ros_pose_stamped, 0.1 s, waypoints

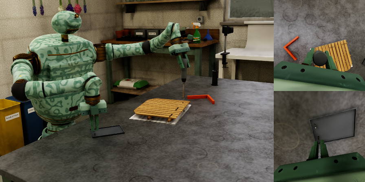R 586 -166 801, 0 0 -100, 48 88 0, 8. L 660 402 998, 42 -5 -91, -10 -99 0, 34. Base. Camera 1631 -921 1314, -69 68 -26, 71 71 -4
right_pose: {position: {x: 0.5859, y: -0.1664, z: 0.8006}, orientation: {x: -0.248, y: -0.969, z: -0.002, w: 0.001}}
right_gripper: {position: 0.0083}
left_pose: {position: {x: 0.6599, y: 0.4017, z: 0.9977}, orientation: {x: 0.975, y: -0.048, z: 0.215, w: 0.013}}
left_gripper: {position: 0.0340}
base: {forward: 0.0000, left: 0.0000, turn_left: 0.000}

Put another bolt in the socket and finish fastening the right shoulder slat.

right_pose: {position: {x: 0.5859, y: -0.1664, z: 0.7966}, orientation: {x: -0.248, y: -0.969, z: -0.002, w: 0.001}}
right_gripper: {position: 0.0091}
left_pose: {position: {x: 0.6585, y: 0.4006, z: 0.9955}, orientation: {x: 0.975, y: -0.051, z: 0.215, w: 0.011}}
left_gripper: {position: 0.0240}
base: {forward: -0.0002, left: 0.0002, turn_left: 0.001}
